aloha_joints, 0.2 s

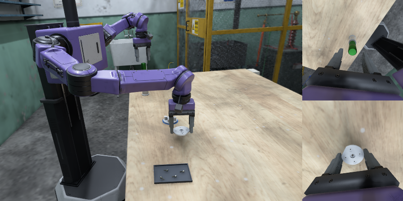R joints 73 37 100 69 -70 -102 -38, 609 -250 42, 0 0 -100, -98 -19 0, 65. L joints 137 69 60 139 -35 -106 -134, 334 213 227, 0 0 -100, -80 -60 0, 58. Torso joints 697. Camera 683 -969 469, -24 89 -38, 97 24 -5
[2.387, 1.196, 1.048, 2.421, -0.611, -1.851, -2.344, 0.61, 1.279, 0.652, 1.744, 1.207, -1.230, -1.784, -0.662, 0.69, 0.697]

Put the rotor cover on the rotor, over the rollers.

[2.395, 1.196, 1.051, 2.418, -0.598, -1.859, -2.342, 0.61, 1.347, 0.651, 1.669, 1.307, -1.166, -1.805, -0.142, 0.65, 0.694]
